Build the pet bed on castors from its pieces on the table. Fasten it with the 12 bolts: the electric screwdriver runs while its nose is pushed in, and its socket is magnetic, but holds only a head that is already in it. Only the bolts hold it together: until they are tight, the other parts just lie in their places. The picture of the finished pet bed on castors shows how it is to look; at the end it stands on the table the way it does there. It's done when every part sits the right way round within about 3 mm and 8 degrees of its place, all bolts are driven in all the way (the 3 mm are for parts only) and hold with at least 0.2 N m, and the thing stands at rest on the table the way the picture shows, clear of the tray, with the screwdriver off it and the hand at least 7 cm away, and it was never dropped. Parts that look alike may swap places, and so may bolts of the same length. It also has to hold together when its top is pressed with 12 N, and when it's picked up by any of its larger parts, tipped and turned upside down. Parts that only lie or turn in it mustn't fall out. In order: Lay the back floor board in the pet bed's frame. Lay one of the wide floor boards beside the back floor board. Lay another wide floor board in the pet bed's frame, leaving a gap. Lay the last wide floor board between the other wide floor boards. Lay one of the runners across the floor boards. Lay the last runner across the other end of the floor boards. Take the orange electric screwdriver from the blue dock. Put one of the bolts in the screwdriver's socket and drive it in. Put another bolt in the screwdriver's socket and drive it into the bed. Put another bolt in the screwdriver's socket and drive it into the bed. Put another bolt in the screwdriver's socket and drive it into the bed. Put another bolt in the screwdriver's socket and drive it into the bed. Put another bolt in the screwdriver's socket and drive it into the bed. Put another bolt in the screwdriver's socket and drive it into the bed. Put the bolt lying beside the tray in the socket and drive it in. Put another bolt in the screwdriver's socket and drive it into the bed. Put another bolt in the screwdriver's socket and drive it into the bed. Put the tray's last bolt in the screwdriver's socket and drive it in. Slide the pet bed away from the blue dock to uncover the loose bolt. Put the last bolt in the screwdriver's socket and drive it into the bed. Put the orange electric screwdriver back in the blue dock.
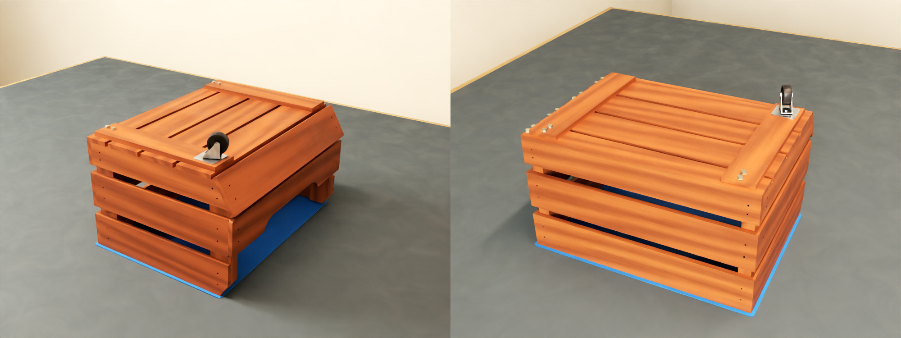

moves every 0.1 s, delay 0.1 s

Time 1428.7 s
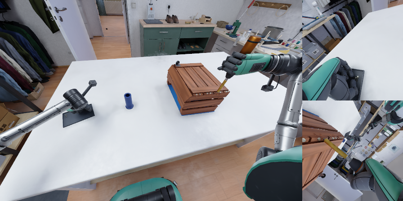C547 R576549350452512587414514451000t534565602i520539566m505537566r491534562l478532559e599586258 L413621334508598521593500463001t517465606i519442608m507456574r490460566l479461560e390568240 E486537

R499501501 L500504500
R500502501 L500504500
hold
R500503500 L500501500i500499500
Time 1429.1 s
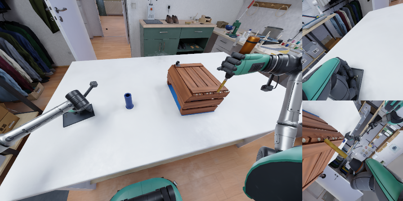C547 R576550350452513587414514450000t534565602i520539566m505537566r491534562l478532559e599586259 L413622335508597521593500464001t517465606i519442608m507456574r490460566l479461560e391568241 E486537

R500503501
R500503501i500508491 Li499499500
Rm500510494
R500503500 Lt500500501
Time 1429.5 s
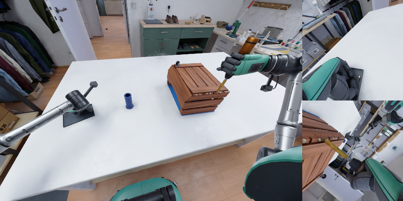C547 R576550350452513587414514450000t534565602i520539566m505537566r491534562l478532559e599586259 L413622335508597521593500464001t518465606i518441608m507456574r490460566l479461560e391568241 E486537

hold
R500503500m500510493
hold
R500503501
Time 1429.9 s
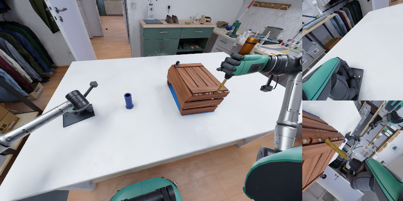C547 R576550350452513587414514450000t534565602i520539566m506538566r491534562l478532559e599586259 L413622335508597521593500464001t518465606i518441608m507456574r490460566l479461560e391568241 E486537

R500504501
Lt500501501
R500504500r498510493
hold
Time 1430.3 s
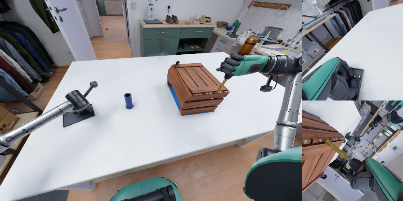C547 R576551350452513587414514450000t534565602i520539566m506538566r491534562l478532559e599586258 L413622335508597521593500464001t518465606i518441608m507456574r490460566l479461560e391568241 E486537

R500504501
R500504501l499510489 Lt499501501
hold
R500504501
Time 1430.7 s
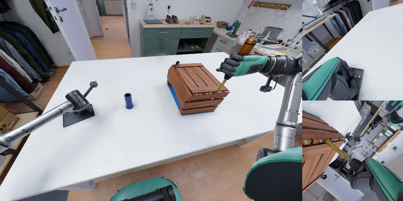C547 R576551350452513587414514450000t534565602i520539566m506538566r490534562l478532559e599586258 L413622335508597521593500464001t518465606i518441608m507456574r490460566l479461560e391568241 E486537

Ri501507490
hold
R500504501
Rr499510492
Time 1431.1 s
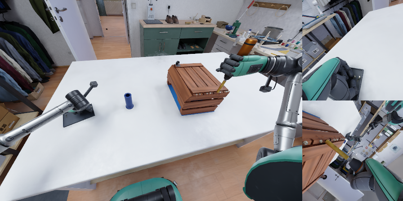C547 R576551350452513587414514450000t534564602i520539566m506538566r490534562l478532559e599586258 L413622335508597521593500464001t518465606i518441608m507456574r490460566l479461560e391568241 E486537

R501504501l500509488
R501505501
Lt499502501
Rr499510493
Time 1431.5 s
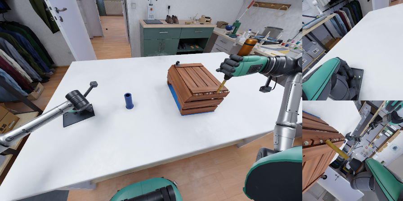C547 R576552350452514587414514450000t534564602i520539566m506537566r490534562l478532559e599586258 L413622335508597521593500464001t518465606i518441608m507456574r490460566l479461560e391568241 E486537

hold
hold
hold
hold
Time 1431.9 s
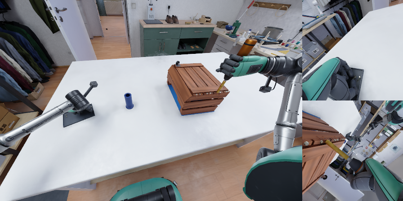C547 R576552350452514587414514450000t534564602i520539566m506537566r490534562l478532559e599586258 L413622335508597521593500464002t518465606i518441608m507456574r490460566l479461560e391568241 E486537

hold
hold
Rr500510493
hold
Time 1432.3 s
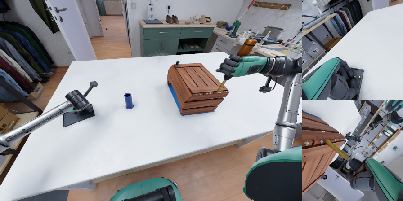C547 R576552350452514587414514450000t534564602i520539566m506538566r491534562l478532559e599586258 L413622335508597521593500464002t518465606i518441608m507456574r490460566l479461560e391568241 E486537

hold
Rr499510493
hold
hold
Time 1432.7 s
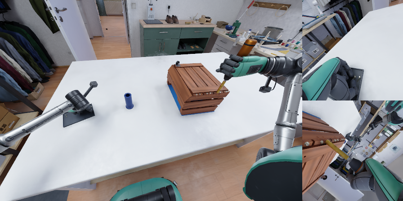C547 R576552350452513586415514450000t534564602i520539566m506538566r491534562l478532559e599586258 L413622335508597521593500464002t517465606i518441608m507456574r490460566l479461560e391568241 E486537

hold
hold
Lt499501501
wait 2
Rr498510492 L501501501
Ri500508491 Lt500498500i501503500
Lt500496500i500505500
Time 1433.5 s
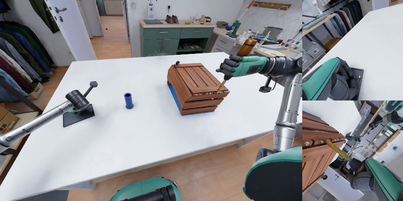C547 R576552350452514587414514450000t534564602i520539566m506538566r490534562l478532559e599586258 L413622335508597521593500464001t517465606i518441608m507456574r490460566l479461560e391568241 E486537

L500500501i501505500
Rr499510493 Li500505500
Rm499510493 Li500504500
Lt500498500i500503500
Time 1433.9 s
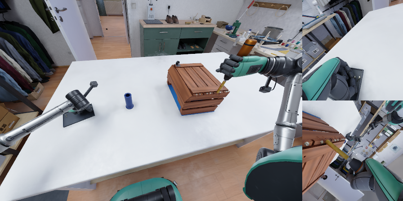C547 R576552350452514587414514450000t534565602i520539566m505538566r490534562l478532559e599586258 L413622335508597521593500464000t517461606i519447608m507456574r490460566l479461560e391568241 E486537

L501501501t500497500
Ri501508491 Lt500500499i500501499
Lt501498498i501504497m500500498r500500498l500500498
Rm500510493 Lm500500497r500500497
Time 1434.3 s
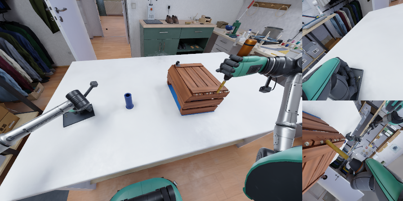C547 R576552350452514587414514450000t534565602i520539566m505538566r490534562l478532559e599586258 L413622335508597521593500464000t517461606i519448608m507456574r490460566l479461559e391569241 E486537

L500500500t501497499m500500497l500500497
Lt500497499m500500497r500500497
Lm500500497r500500497l501500498
Lm500500497r500500497l501499498
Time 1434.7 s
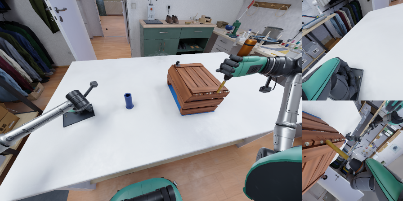C547 R576552350452514587414514450000t534565602i520539566m505538566r490534562l478532559e599586258 L413622335508597521593500464000t518461606i519448608m507456570r490460562l479461556e391568241 E486537

Lm500500497r500500497l500500498
Lm500500497r500500497l500500498e516531489
Lm500500497r500499498l500500498
Rm500510493 Lm500499498
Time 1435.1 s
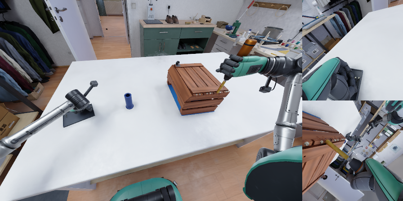C547 R576552350452514587414514450000t534565602i520539566m505538566r490534562l478532559e599586258 L413622335509597521593499464000t518461606i519448608m507456566r491460559l479460554e395576238 E486537

L500500501r499499499l500499499
Lr499499499
Ll500499499
Lr500499499
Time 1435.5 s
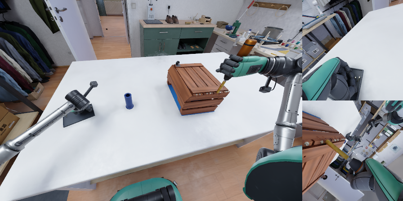C547 R576552350452514587414514450000t534565602i520539566m505538566r490534562l478532559e599586258 L413622335508597521593500464000t518461606i519448608m507455565r490459558l479459553e395576238 E486537

Lr500499499
hold
hold
hold
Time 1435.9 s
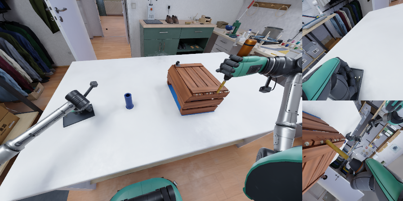C547 R576552350452514587414514450000t534565602i520539566m505538566r490534562l478532559e599586258 L413622335508597521593500464000t518461606i519448608m507455565r490458557l479459552e395576238 E486537

Ri501507490
hold
Rl500510488
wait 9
Rr500510493
hold
hold
Rm500510493
Ri500508491l500509487
Rr499510493
hold
Rr498510493
hold
hold
hold
R500501500 L500498501
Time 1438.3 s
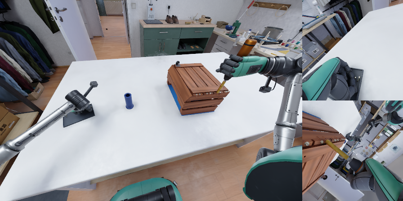C547 R576552350452514587414514450000t534565602i520539566m506537566r490534562l478532559e599586258 L413622335508597521593500464000t518461606i519448608m507455565r490458557l479459552e395576238 E486537

R501499500 L501494501
R501497499l500509488 L501489501500501499500
R501496499 L507486501500503497500
R501496498 L515484503500506494500
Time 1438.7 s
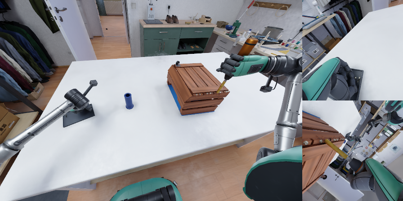C547 R576551350452513587414514450000t534565602i520539566m506537566r490534562l478532559e599586258 L413619335509597521593499463000t517461606i519448608m507455565r490458557l479459552e394575238 E486537

R501493498 L528487506499511489500
R501490498 L538491508498515484500
R497488498499498500500 L544494509498517482500
R491488499497496501500 L545495510498518482500e508502509
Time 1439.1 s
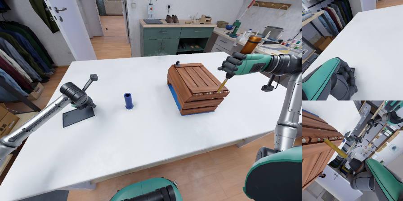C547 R576548349452512587414514450000t534565602i520539566m506537566r491534562l478532559e599585259 L427614337529594515584483448000t517461606i519448608m507455565r490458557l479459552e396576241 E486537

R481488499493491503500 L544493510500517481500
R470489497488485505500 L541491510501517481500
R461492497485482505500 L536488508504516480500
R456494498484481504500 L531484507507514480500
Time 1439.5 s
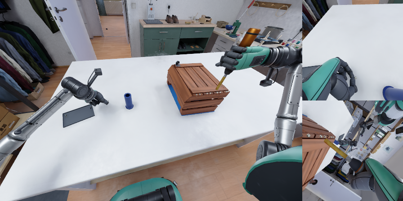C547 R566544348438519576423503436000t534565602i520539566m506537566r490534562l478532559e599581266 L446611341555583505561463430000t517461606i519448608m507455565r490458557l479459552e400577244 E486537

R454496500482483502500i501507490 L528482506509513479500
R453498502481487499500 L527480507510513479500
R452502506480491496500 L523481507511511479500
R451504508481493494500 L518481507512509480500
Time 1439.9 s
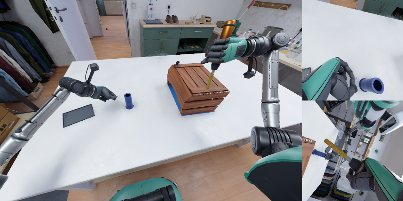C547 R547544348423535554439483423000t534564602i520539566m506537566r491534562l478532559e595575277 L459602344578563501534459415000t517461606i519448608m507455565r490458557l479459552e402581243 E486537

R452507510483498492500e487488521 L508482506514506480500
R452510512485503489500l499510489 L500482506516502480500
R452512513487507488500 L494484505516499480500
R452513514488508487500 L491484505516498480500
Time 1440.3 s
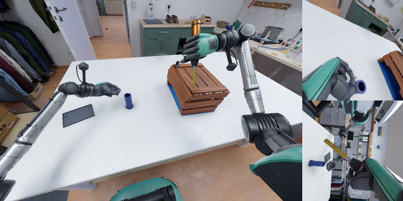C547 R527549352428556541437473428000t534564602i520539566m506537566r490534562l478532559e589570286 L462594347592538505518470406000t517461606i519448608m507455565r490458557l479459552e405586238 E486537

R452514515490510487500 L486489505516496481500
R452513516492511487500 L480495504516492482500
R452512516497513488500l500509489 L472503500515488484500
R452511516503515488500r499510492 L464509497513484485500
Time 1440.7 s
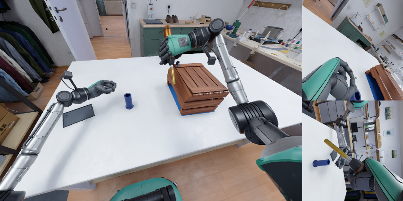C547 R507556359446574540423476441000t534564602i520539566m506537566r490534562l478532559e579566293 L455589349598511519520488403000t517461606i519448608m507455565r490458557l479459552e413594231 E486537

R451510516507517489500 L461513495512483486500
R451509517508518490500i500508491 L462513495512483487500
R451508517509518490500 L469508496510485489500
R450507516511517491500 L479501497506489492500
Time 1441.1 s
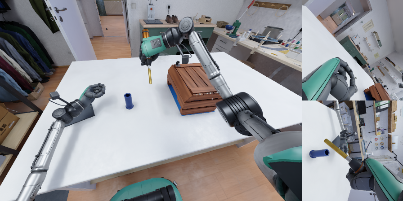C547 R488561367470577556409494460000t534564602i520539566m506537566r491534562l478532559e569564298 L439592349590488541541499409000t517461606i519448608m507455565r490458557l479459552e425602224 E486537

R450502509514512494500l500509488 L489494498503494495500
R451496501517507497500 L496490499502498498500
R452491493520503501500r499510493 L500490499
R451487489522499503500 L501493499e494499499
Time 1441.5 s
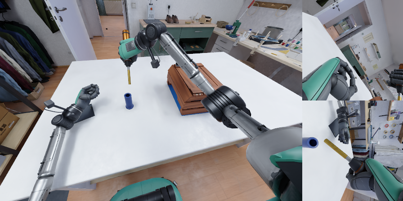C547 R468562371487566573404508475000t534565602i520539566m506537566r491534562l478532559e557563300 L435590349586480547548500412000t517461606i519448608m507455565r490458557l479459552e427603223 E486537

R450486487523497504500
R450484486524496504500
R451486486524497504500m499510493 L500499500
R452486487523497504500 Lt501497499
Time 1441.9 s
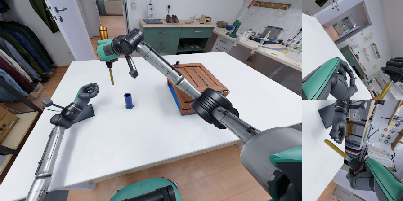C547 R448556367481539590404512475000t534565602i520539566m506537566r491534562l478532559e548566299 L435589348586480547548500412000t517461606i519448608m507455565r490458557l479459552e426602223 E486537

R459489489520497503500
R468492491516497502500
R481497494509498502500
R492499496504499501500
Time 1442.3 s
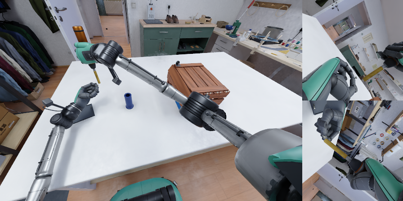C547 R432552364477515596404515475000t534565602i520539566m505537566r491534562l478532559e539567296 L435589348586480547548500412000t518461606i519448607m507455565r490458557l479459552e426602223 E486537

R499500498
R500499499m500510493
Ri501508491
hold
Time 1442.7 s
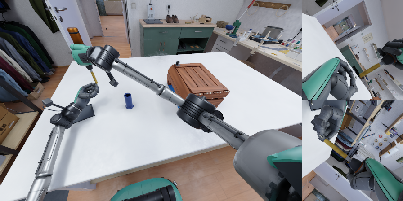C547 R431552363477512596404516475000t534565602i520539566m505537566r491534562l478532559e539568296 L435589348586480547548500412000t518461606i519448607m507455565r490458557l479459552e426602223 E486537

hold
hold
R501499499499500501500 Lt500497498
hold
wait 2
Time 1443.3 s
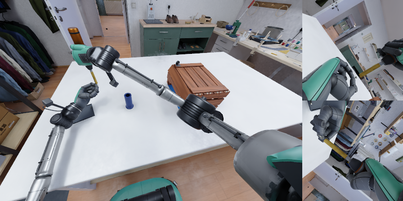C547 R431552363477512596404514475000t534565602i520539566m505537566r491534562l478532559e539568296 L435589348586480547548500412000t518461606i519448607m507455565r490458557l479459552e426602223 E486537

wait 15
Rr498510493
hold
hold
hold
Rm500510494 Li500503499
Rr499510493
hold
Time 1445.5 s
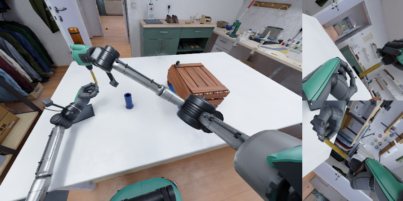C547 R431552363477512596404515475000t534564602i520539566m506538566r490534562l478532559e539568296 L435589348586480547548500412000t518461606i519448608m507455565r490458557l479459552e426602223 E486537

hold
Ri500508491
hold
Rm499510493
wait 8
Rm500510493
hold
Lt499496498
Rl499508488
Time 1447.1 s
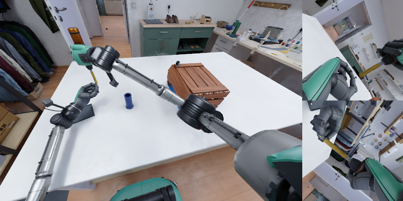C547 R431552363477512596404515475000t534565602i520539566m505537566r490534562l478532559e539568296 L435589348586480547548500412000t518461606i519449608m507455565r490458557l479459552e426602223 E486537

hold
hold
hold
Ri501507490l500509488 Lt501497498
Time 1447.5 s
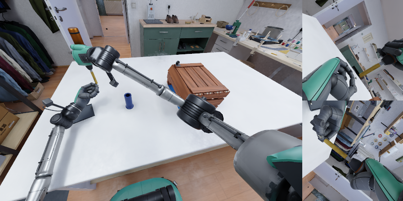C547 R431552363477512596404515475000t534565602i520539566m505537566r490534562l478532559e539568296 L435589348586480547548500412000t517460606i519448608m507455565r490458557l479459552e426602223 E486537

Rr499510493
hold
hold
hold
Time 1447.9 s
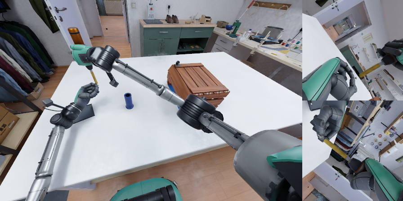C547 R431552363477512596404515475000t534564602i520539566m505537566r491534562l478532559e539568296 L435589348586480547548500412000t517460606i519448608m507455565r490458557l479459552e426602223 E486537

hold
Rl500509488
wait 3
Ri500508491
hold
hold
L501498499500500499500t501496498i501505497m500500499
L501496499499500497500r500499499l500499499
L502495499499500496500t501495498i501506497m500500498
L501496499500500496500
L501497499500500497500t501495497
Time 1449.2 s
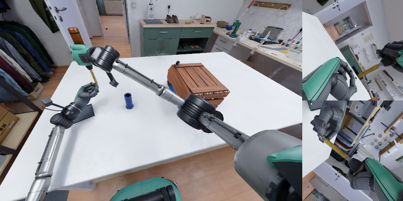C547 R431552363477512596404515475000t534565602i520539566m505537566r491534562l478532559e539568296 L436587348585477547548497412000t517461606i519449608m507455563r490457556l478458551e426603223 E486537

Rm500510494 L500498500501500498500
hold
L500499500500500499500t501494497
hold
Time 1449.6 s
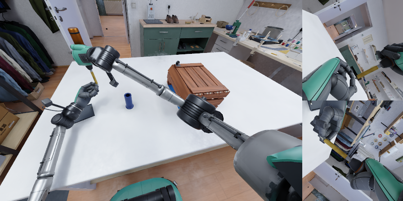C547 R431552363477512596404515475000t534565602i520539566m506538566r491534562l478532559e539568296 L435587348585475547548497412000t517461606i519449608m507455563r490457556l478458551e427603223 E486537

hold
hold
Ri501508491 Li501505496
hold
hold
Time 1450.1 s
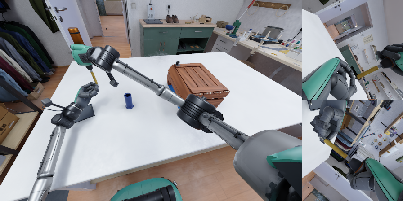C547 R431552363477512596404514475000t534565602i520539566m506538566r491534562l478532559e539568296 L435587348584474547548496412000t517461606i519449608m507455563r490457556l478458551e427603223 E486537

hold
Rm499510493
Lt501495497
hold
hold
hold
hold
hold
hold
hold
hold
Rm500510493
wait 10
L501499499
Ri500508491
hold
hold
hold
hold
hold
hold
hold
Rr498510493
hold
hold
hold
hold
Rr499510493
hold
hold
hold
hold
hold
hold
hold
Ri501507490
Lt502495498
Rl501509488
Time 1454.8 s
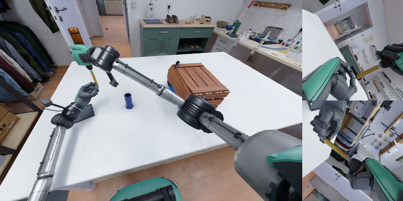C547 R431552363477512596404515475000t534564602i520539566m505537566r490534562l478532559e539568296 L436586348584474547548496412000t517461606i519449608m507455563r490457556l478458551e427603223 E486537

Rl500509488
hold
Rr499510493l500509488
Rl501508488
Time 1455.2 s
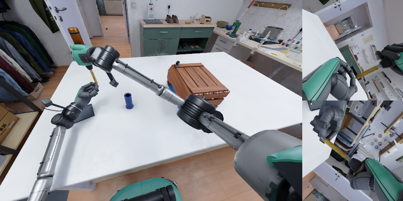C547 R431552363477512596404515475000t534564602i520539566m506537566r491534562l478532559e539568296 L436586348584474547548496412000t518461606i519449608m507455563r490457556l478458551e427603223 E486537

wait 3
Rm500510494l500508488 L500499499
Ri500508491 L500498499t500495497
hold
Rm499510494
hold
